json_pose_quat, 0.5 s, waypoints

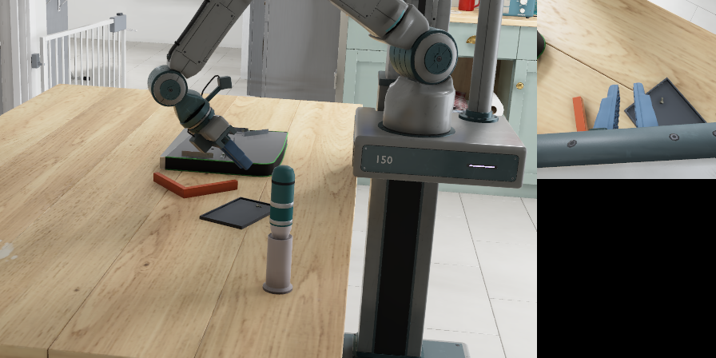R 226 -353 80, -26 65 -71, 85 51 16, 16. Base. Camera 1964 -151 581, -95 -8 -29, -10 99 4
{"arm": {"position": [0.226, -0.353, 0.080], "rotation": [0.287, -0.430, -0.819, -0.248], "gripper": 0.016}, "base": [0.000, 0.000, 0.000]}

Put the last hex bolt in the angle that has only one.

{"arm": {"position": [0.275, -0.331, 0.045], "rotation": [0.381, -0.523, -0.697, -0.309]}, "base": [0.001, 0.000, 0.000]}
